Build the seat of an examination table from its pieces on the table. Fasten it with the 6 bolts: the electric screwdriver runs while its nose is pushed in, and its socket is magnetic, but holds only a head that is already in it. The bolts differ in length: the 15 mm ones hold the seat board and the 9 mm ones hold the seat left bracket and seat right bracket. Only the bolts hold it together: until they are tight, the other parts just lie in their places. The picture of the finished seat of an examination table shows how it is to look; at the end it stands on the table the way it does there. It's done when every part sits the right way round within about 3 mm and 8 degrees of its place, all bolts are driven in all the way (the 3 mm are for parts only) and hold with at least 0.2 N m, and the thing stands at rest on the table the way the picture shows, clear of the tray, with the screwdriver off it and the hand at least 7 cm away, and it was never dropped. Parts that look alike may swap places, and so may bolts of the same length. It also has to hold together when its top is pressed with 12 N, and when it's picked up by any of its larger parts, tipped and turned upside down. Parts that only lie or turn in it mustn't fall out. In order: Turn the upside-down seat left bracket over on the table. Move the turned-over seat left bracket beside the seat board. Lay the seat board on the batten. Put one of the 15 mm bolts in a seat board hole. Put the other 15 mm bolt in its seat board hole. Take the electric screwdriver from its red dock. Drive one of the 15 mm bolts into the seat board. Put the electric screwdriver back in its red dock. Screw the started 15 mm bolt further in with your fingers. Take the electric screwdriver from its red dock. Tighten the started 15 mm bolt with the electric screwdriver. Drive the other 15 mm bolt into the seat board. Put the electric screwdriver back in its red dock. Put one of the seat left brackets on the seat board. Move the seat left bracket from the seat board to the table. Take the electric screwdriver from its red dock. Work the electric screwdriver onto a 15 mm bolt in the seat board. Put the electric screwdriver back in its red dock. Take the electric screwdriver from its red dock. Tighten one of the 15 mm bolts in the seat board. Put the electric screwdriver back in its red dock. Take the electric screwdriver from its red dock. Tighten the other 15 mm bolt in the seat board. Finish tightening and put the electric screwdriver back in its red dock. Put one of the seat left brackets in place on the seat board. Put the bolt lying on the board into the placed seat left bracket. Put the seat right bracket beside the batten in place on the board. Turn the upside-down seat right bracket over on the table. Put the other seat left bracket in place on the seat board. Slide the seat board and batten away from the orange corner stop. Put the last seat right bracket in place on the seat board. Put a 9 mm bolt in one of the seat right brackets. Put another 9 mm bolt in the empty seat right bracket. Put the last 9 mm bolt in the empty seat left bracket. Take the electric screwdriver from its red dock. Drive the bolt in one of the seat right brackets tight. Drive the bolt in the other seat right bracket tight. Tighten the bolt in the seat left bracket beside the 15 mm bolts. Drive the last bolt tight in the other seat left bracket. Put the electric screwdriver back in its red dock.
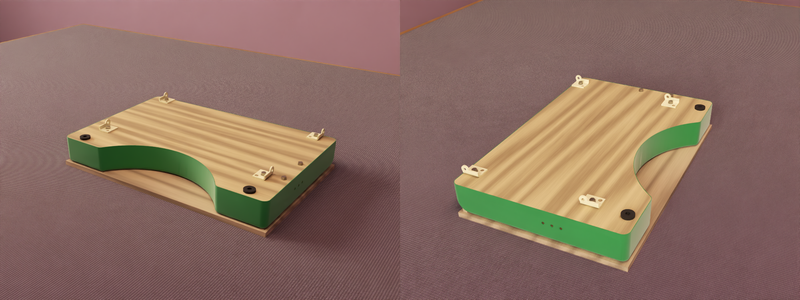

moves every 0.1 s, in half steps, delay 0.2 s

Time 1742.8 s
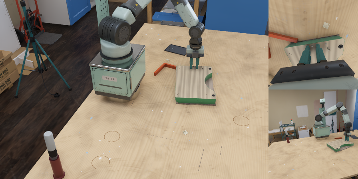C536 R573737626500600500599500488022e525614640

hold
hold
hold
hold
hold
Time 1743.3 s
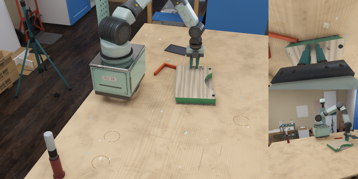C536 R573737626500600500599500488022e525614640

hold
hold
hold
hold
hold
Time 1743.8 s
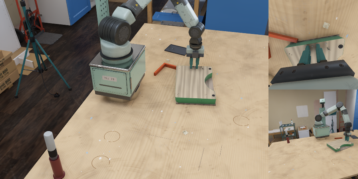C536 R573737626500600500599500488022e525614640

hold
hold
hold
hold
hold
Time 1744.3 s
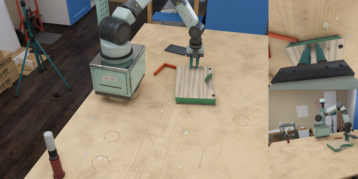C536 R573737626500600500599500488022e525614640

hold
hold
hold
hold
hold
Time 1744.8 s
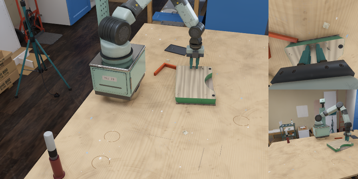C536 R573737626500600500599500488022e525614640

hold
hold
hold
hold
hold
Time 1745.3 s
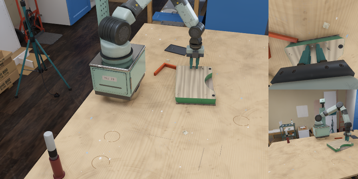C536 R573737626500600500599500488022e525614640

hold
hold
hold
hold
hold
